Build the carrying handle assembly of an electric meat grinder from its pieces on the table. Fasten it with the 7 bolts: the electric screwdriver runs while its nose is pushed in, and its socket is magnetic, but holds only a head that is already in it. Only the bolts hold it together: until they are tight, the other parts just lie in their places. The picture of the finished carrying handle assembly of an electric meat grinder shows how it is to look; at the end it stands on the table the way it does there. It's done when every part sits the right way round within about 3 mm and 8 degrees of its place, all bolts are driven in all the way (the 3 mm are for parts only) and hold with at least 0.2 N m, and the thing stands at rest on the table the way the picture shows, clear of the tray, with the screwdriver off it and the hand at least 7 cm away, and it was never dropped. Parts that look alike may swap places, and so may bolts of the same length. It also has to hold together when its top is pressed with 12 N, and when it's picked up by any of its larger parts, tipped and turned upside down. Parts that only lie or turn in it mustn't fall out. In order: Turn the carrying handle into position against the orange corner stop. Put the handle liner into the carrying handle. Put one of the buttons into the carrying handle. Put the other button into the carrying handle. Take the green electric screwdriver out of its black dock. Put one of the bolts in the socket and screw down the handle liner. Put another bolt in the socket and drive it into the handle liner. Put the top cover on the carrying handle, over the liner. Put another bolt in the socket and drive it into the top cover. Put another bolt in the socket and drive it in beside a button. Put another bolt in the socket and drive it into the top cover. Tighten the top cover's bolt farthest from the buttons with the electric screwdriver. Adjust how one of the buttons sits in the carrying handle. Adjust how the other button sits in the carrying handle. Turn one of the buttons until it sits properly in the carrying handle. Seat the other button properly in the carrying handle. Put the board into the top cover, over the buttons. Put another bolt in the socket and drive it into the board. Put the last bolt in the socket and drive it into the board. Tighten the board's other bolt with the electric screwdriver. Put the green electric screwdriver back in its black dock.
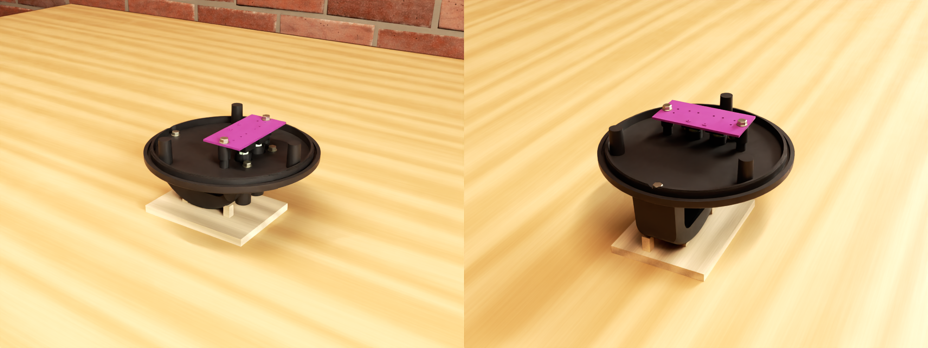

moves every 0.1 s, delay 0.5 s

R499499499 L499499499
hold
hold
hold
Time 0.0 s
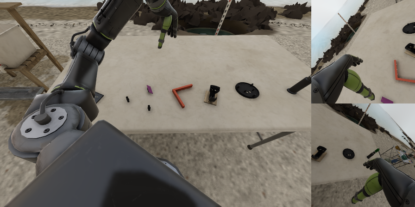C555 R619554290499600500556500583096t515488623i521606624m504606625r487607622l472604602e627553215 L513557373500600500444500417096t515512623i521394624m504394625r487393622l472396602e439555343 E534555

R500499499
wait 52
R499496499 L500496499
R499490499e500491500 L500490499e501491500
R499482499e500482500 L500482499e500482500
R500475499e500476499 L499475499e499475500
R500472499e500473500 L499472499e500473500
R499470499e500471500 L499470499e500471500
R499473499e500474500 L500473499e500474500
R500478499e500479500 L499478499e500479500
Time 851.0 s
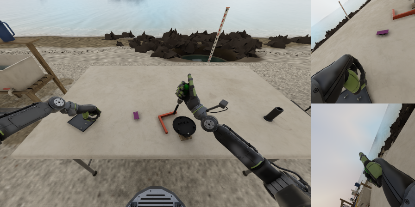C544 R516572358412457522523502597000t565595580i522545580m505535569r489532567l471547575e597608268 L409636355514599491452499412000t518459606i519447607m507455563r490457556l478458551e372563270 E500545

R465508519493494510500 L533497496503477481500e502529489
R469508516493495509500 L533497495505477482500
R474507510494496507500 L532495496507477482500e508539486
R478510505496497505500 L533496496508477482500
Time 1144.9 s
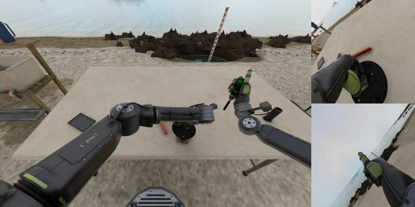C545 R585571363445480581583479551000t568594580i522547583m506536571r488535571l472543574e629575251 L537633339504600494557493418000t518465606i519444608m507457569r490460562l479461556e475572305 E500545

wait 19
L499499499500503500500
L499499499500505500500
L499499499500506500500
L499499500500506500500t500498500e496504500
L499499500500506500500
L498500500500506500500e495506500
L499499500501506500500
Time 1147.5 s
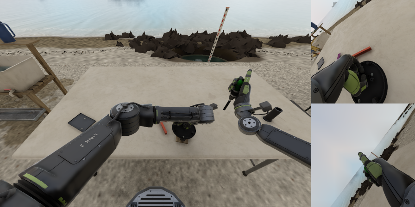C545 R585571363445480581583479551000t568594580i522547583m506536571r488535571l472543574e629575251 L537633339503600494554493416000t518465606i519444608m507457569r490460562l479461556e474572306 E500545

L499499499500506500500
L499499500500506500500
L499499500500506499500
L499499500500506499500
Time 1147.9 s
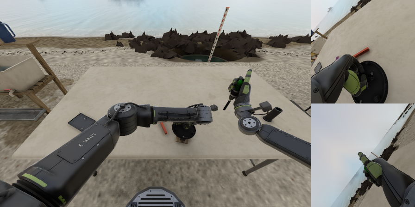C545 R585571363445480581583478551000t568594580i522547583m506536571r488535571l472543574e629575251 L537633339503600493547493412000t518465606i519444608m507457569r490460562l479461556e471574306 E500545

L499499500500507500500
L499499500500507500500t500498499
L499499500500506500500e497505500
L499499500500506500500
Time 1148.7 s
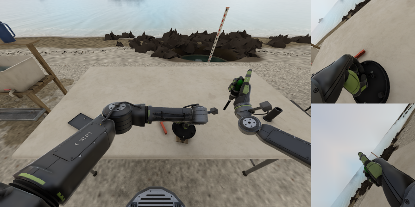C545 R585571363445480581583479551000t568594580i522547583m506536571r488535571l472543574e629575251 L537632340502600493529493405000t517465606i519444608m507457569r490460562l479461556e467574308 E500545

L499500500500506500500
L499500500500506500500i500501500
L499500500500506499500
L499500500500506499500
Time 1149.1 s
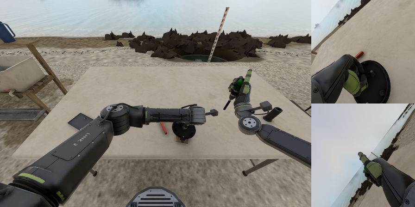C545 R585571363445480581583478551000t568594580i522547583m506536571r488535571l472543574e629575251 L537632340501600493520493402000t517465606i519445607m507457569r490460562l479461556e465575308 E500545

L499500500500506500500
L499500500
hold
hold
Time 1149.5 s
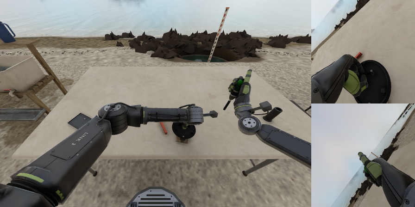C545 R585571363445480581583479551000t568594580i522547583m506536571r488535571l472543574e629575251 L537632340500600493511493401000t517465606i519444608m507457569r490460562l479461556e462575309 E500545

hold
hold
hold
hold
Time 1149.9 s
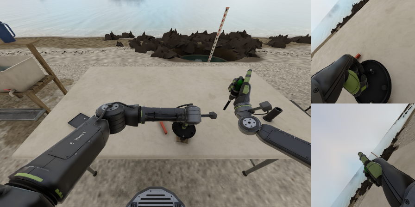C545 R585571363445480581583478551000t568594580i522547583m506536571r488535571l472543574e629575251 L537632340500600493505493400000t518466606i519444608m507457569r490460562l479461556e461575309 E500545

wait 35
L499500500500502500500
L499500500500503500500
L498500500500503500500
L498500500500503500500
L498500500500504500500
L498500500500504500500
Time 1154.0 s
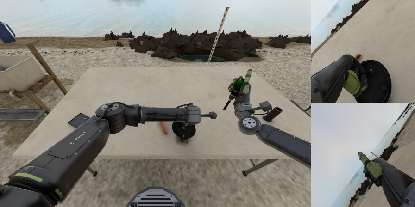C545 R585571363445480581583478551000t568594580i522547583m506536571r488535571l472543574e629575251 L537632340500600493503493400000t518465606i519444608m507457569r490460562l479461556e461575309 E500545

L498500501500503500500
L498500501500503500500
hold
hold
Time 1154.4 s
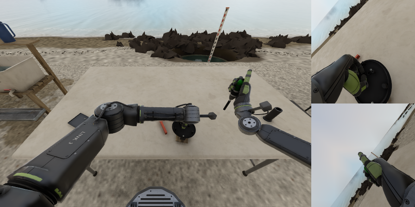C545 R585571363445480581583479551000t568594580i522547583m506536571r488535571l472543574e629575251 L537632341500600493498493400000t518465606i519444608m507457569r490460562l479461556e460575309 E500545

hold
hold
hold
hold
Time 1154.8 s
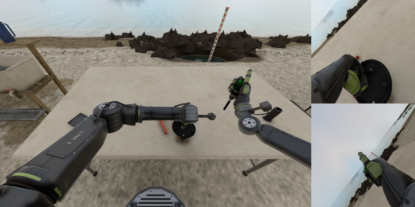C545 R585571363445480581583479551000t568594580i522547583m506536571r488535571l472543574e629575251 L537632341499600493494493400000t518465606i519444608m507457569r490460562l479461556e459575310 E500545

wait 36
L498500500500497500500
L498500500500495500500
L499500500500494500500
L499500500500493500500
L498500499500493500500
L498500499500493500500
L498500499501493500500
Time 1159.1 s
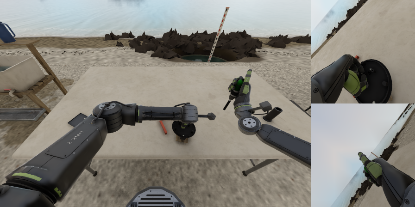C545 R585571363445480581583478551000t568594580i522547583m506536571r488535571l472543574e629575251 L537632341500600493496493400000t518465606i519444608m507457569r490460562l479461556e459575309 E500545

L498500499501494500500
L498500499500494500500
L499500500500493500500
L499500499500493500500
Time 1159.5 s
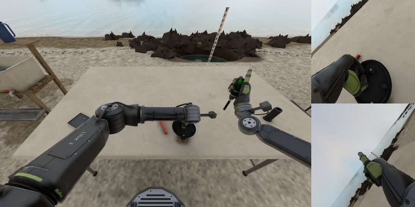C545 R585571363445480581583479551000t568594580i522547583m506536571r488535571l472543574e629575251 L537632341500600493505493400000t518465606i519444608m507457569r490460562l479461556e462576309 E500545

L499500499500494500500
L499500499500494500500
L499500500500494500500e507498499
L498500500500494500500
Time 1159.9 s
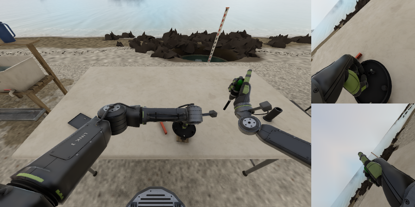C545 R585571363445480581583479551000t568594580i522547583m506536571r488535571l472543574e629575251 L537632341501600493515493401000t518465606i519444608m507457569r490460562l479461556e464576308 E500545

L498500499500494500500
L499500499500494500500
L499500499500494500500
L499500499500496500500
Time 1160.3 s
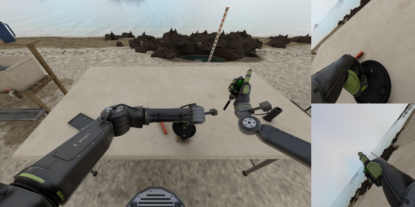C545 R585571363445480581583478551000t568594580i522547583m506536571r488535571l472543574e629575251 L537632341502600493524493403000t517465606i519444608m507457569r490460562l479461556e466576307 E500545

hold
hold
hold
hold
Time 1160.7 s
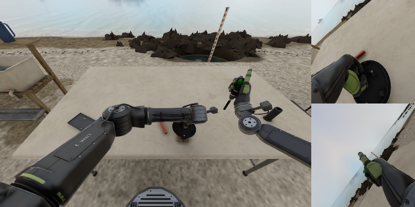C545 R585571363445480581583478551000t568594580i522547583m506536571r488535571l472543574e629575251 L537632341502600493532493406000t517465606i519444608m507457569r490460562l479461556e468576307 E500545

hold
hold
hold
hold
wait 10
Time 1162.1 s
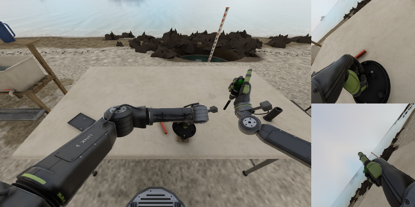C545 R585571363445480581583478551000t568594580i522547583m506536571r488535571l472543574e629575251 L537632341502600493535493406000t517465606i519445608m507457569r490460562l479461556e468576307 E500545

hold
hold
hold
Li500502499
Lt501498500
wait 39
Lt501499500
hold
hold
hold
hold
hold
hold
hold
hold
hold
hold
Li500501499
Lt500499500i500501500
Lt500502500i500498500
Lt500505501i499496500
Lt500506501i499494500
hold
Lt500503500
Lt500500499
L499498499t500498499
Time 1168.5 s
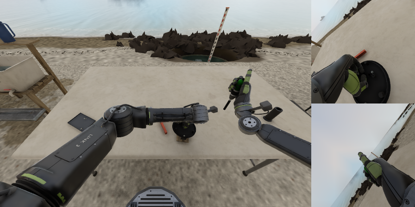C545 R585571363445480581583479551000t568594580i522547583m506536571r488535571l472543574e629575251 L537632341502600493535493406001t517466606i519444608m507457569r490460562l479461556e468576307 E500545

Lt500498500
hold
hold
hold
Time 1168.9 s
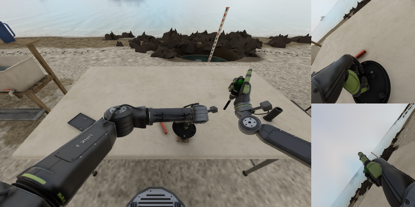C545 R585571363445480581583479551000t568594580i522547583m506536571r488535571l472543574e629575251 L537632341502600493535493406008t517471606i518440608m507457569r490460562l479461556e468576306 E500545

hold
Li500499500
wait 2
L499498499500499500500
L499497499501498500500
L499496498503496501500i499499500
L500497497505491502500i500499500m500500502r500500502l500500502
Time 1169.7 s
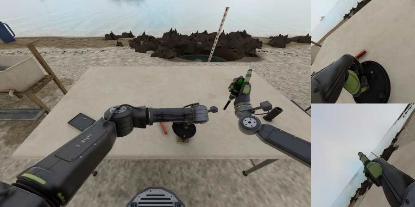C545 R585571363445480581583479551000t568594580i522547583m506536571r488535571l472543574e629575251 L537632341502600493535493406006t517469606i518439608m507457569r490460562l479461556e468576307 E500545

L501498496508486503500i500499500m500500504
L501499496508485504500
L500499497507487504500r500500502l500500502
L499499498504493503500m499500501
Lt500500501
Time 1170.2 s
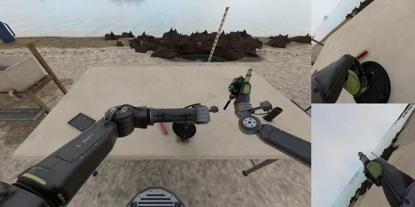C545 R585571363445480581583478551000t568594580i522547583m506536571r488535571l472543574e629575251 L537631340501600497542497409007t517469606i518438608m507457570r490460562l479461556e471576306 E500545

Lr500500501
hold
Lm500499501
hold
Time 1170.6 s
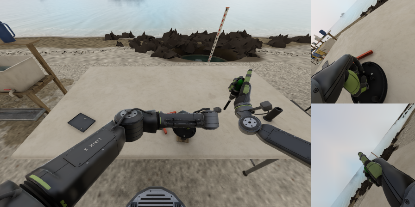C545 R585571363445480581583479551000t568594580i522547583m506536571r488535571l472543574e629575251 L537631340495600507557508418007t517469606i518437608m507457573r490460565l478461559e478577302 E500545

hold
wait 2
L499500499
hold
L499500499
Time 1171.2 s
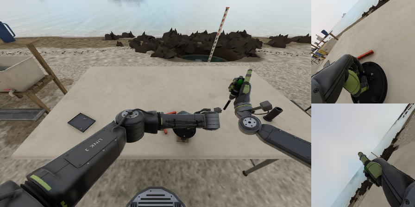C545 R585571363445480581583479551000t568594580i522547583m506536571r488535571l472543574e629575251 L537631340495600507557508418008t517469607i518437608m506456574r490460566l478461559e478577302 E500545

L499500499
L499501499
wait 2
L499499499500499499500
hold
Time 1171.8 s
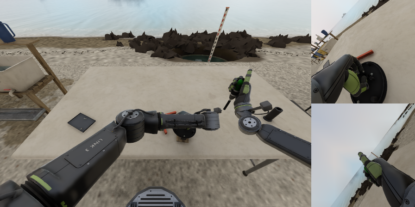C545 R585571363445480581583479551000t568594580i522547583m506536571r488535571l472543574e629575251 L537632340495600507557508418008t517469607i518437608m506456574r490460566l478461559e478577302 E500545

hold
L499498499
hold
hold
hold
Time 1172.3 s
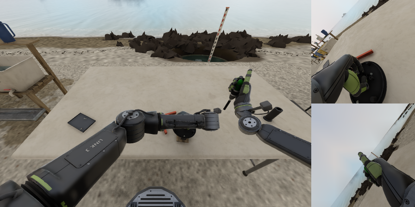C545 R585571363445480581583479551000t568594580i522547583m506536571r488535571l472543574e629575251 L537632340495600506557508418008t517469607i518437608m506456574r490460566l478461559e479577302 E500545

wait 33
Lt500495500i500505500
hold
Li500505500
Li500505500
Lt500499500i500505500
Lt500504500i501505500
Lt501500498i501502498m500500499r500500499
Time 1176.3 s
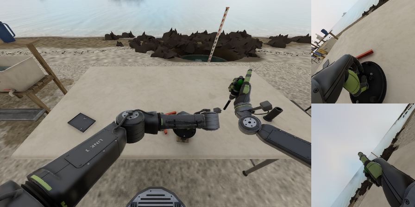C545 R585571363445480581583479551000t568594580i522547583m506536571r488535571l472543574e629575251 L537632340496600506557508418003t517466607i518440608m506456574r490460566l478461559e479577302 E500545

Lt501499498m500500497r500500497l501500498
Lt500497499i500503498
Lm500500497r500500497l501500497
Lm500500497r500500497
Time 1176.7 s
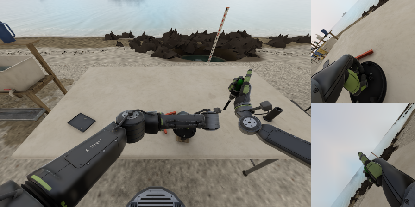C545 R585571363445480581583478551000t568594580i522547583m506536571r488535571l472543574e629575251 L537632340496600507557508419000t517466607i518444609m506456574r490460566l478461559e479577302 E500545

Lm500500497l500500498
Lm500500497r499499498l500499498
hold
hold
